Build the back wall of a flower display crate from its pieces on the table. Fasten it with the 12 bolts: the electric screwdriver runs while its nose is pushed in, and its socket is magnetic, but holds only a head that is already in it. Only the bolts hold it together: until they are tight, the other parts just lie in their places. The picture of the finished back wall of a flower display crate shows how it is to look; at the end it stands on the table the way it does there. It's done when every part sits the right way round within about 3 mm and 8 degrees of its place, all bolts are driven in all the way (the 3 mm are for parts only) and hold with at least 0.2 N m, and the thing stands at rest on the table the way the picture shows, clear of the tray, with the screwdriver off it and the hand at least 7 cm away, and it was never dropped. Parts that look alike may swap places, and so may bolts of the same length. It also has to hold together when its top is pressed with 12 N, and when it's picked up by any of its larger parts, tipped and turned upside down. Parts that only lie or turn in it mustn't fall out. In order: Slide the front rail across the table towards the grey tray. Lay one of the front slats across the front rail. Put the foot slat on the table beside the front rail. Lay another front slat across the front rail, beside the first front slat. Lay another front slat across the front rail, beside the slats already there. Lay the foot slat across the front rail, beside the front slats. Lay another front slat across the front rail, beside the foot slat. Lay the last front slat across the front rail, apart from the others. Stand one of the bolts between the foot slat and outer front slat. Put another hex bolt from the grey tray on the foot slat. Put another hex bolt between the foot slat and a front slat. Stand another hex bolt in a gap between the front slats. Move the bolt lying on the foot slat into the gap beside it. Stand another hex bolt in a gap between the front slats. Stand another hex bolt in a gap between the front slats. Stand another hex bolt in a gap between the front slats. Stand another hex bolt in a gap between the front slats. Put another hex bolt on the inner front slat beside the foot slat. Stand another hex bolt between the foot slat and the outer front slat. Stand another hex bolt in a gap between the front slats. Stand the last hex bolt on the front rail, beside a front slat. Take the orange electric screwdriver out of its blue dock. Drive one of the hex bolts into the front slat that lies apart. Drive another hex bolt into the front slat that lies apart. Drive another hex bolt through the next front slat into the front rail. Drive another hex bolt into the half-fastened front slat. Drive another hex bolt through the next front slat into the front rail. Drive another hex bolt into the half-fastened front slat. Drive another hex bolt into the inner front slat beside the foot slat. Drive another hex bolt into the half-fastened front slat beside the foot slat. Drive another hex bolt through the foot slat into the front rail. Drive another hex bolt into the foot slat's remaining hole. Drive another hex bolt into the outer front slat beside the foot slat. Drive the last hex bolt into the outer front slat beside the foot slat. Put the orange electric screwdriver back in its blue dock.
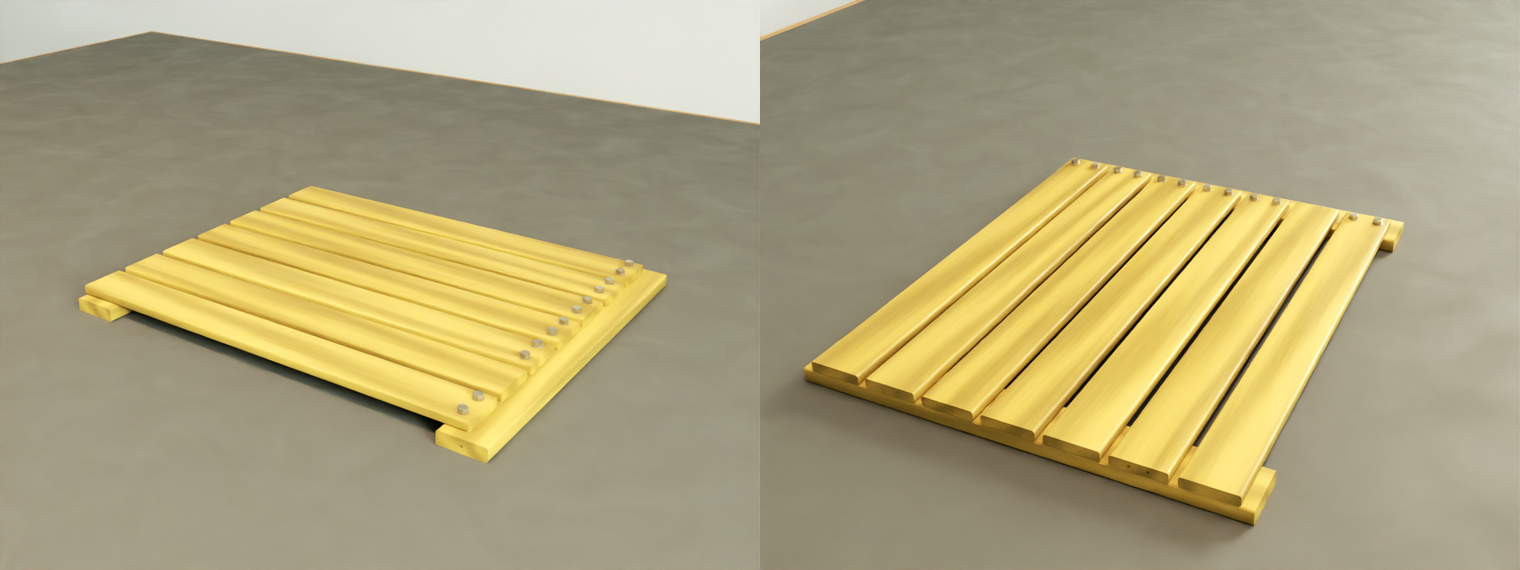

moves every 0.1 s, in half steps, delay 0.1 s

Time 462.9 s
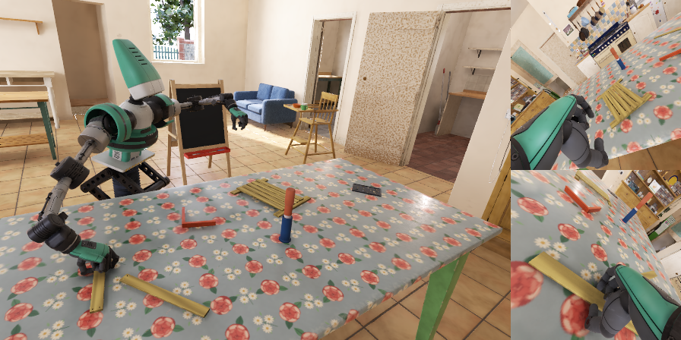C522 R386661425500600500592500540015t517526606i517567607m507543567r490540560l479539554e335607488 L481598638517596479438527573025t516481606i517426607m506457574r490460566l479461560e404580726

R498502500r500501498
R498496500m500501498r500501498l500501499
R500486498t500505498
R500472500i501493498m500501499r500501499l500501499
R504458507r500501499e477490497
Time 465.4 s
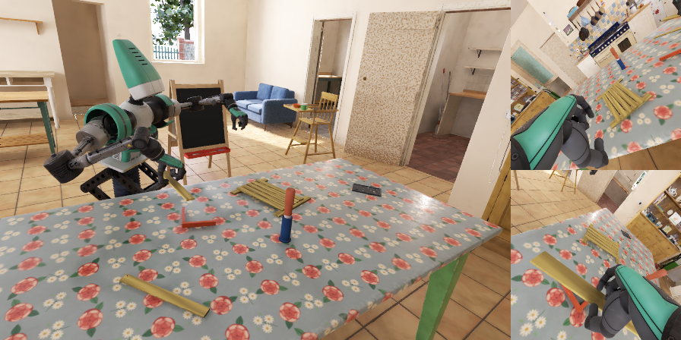C522 R426614498500600500579501561015t517526606i517567608m507545563r490543556l478541551e332600486 L481598638517596479437527573025t516481606i517426607m506457574r490460566l479461560e404580726

R551456579502492500500
R549456580502494500500
R545458580500494498500
R542458581500492498500
R541456577502492498500
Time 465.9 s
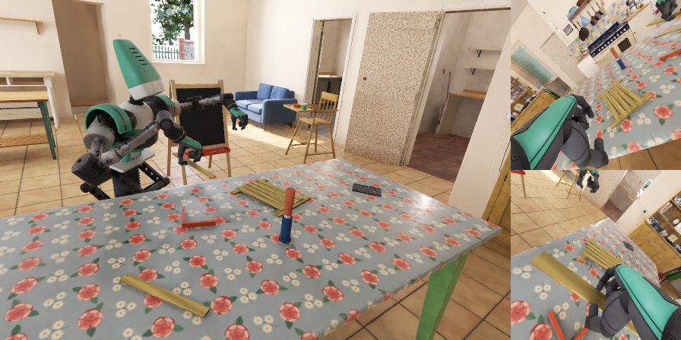C522 R440603519500600500575500567015t517526606i517567608m507545563r490543556l478541551e354602489 L481598637517596479437527573025t516481606i517426607m506457574r490460566l479461560e404580726

R539462567502494498500
R532470555500494500500
R522480538
R513488524
hold
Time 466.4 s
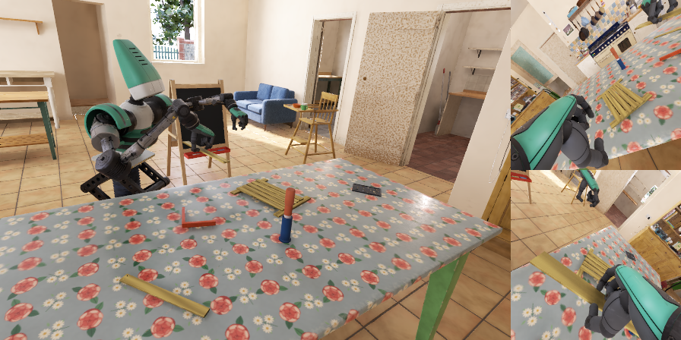C522 R448595534499600500571500570015t517526606i517567608m507545563r490543556l478541551e372600495 L481598638517596479437527573025t516481606i517426607m506457574r490460566l479461560e404580726

R500498502
hold
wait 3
R500498500500498500500t499504499
hold
Ri501493496
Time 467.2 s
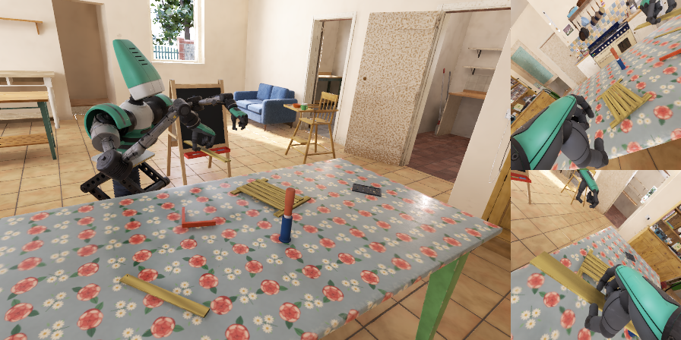C522 R448595535500600500571500570015t517526606i517567608m507545563r490543556l478541551e373600496 L481598638517596479438527573025t516481606i517426607m506457574r490460566l479461560e404580726

hold
Rt500504498
hold
hold
hold
